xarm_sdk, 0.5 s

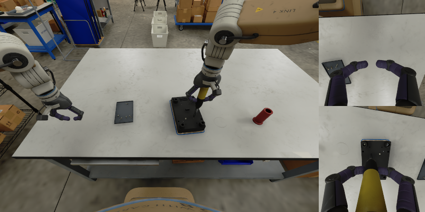R 465 -166 167, 0 1 -100, -9 100 1, 23, tips 0 -22 130, 0 18 131. L 411 373 107, -1 0 -100, 0 100 0, 17, tips 0 17 130, 0 -16 130. Base. Head 0 50. Camera 102 1 574, 64 0 -77, 0 -100 0
right.set_servo_cartesian([464.6, -165.8, 167.5, 179.3, 0.0, -175.1])
right.set_gripper_position(155)
right.move_thumb(0.0, -21.5, 129.8)
right.move_index(0.0, 18.1, 130.5)
left.set_servo_cartesian([410.9, 372.5, 107.3, 180.0, -0.3, -179.8])
left.set_gripper_position(112)
left.move_thumb(0.0, 17.1, 130.0)
left.move_index(0.0, -16.1, 130.4)
base.move(0.0, 0.0, 0.0)
head.move(0.1, 50.0)

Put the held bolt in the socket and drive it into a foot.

right.set_servo_cartesian([465.0, -164.3, 164.6, 179.2, 0.0, -175.1])
right.set_gripper_position(56)
right.move_thumb(0.0, -2.1, 118.1)
right.move_index(0.0, -10.6, 109.7)
left.set_servo_cartesian([410.9, 372.4, 107.4, 179.9, -0.3, -179.8])
left.set_gripper_position(115)
left.move_thumb(0.0, 16.9, 130.1)
left.move_index(0.0, -16.4, 130.5)
